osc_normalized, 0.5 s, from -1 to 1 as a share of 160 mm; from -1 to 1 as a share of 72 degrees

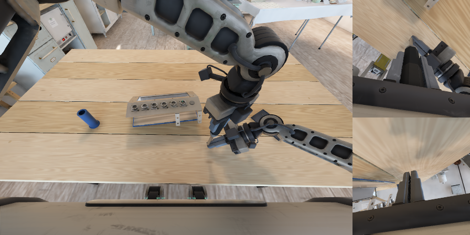R 298 -138 36, -7 80 -60, -100 -9 0, 2. L 298 -125 187, 0 0 -100, 47 -88 0, 28. Base. Head 0 55. Camera 112 0 492, 57 0 -82, 0 -100 0

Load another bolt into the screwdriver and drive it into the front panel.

[0.000, 0.000, 0.000, 0.000, 0.000, 0.000, 0.99, -0.005, -0.001, 0.012, 0.000, 0.000, 0.000, 1.00, 0.000, 0.000, 0.000, 0.000, 0.000]
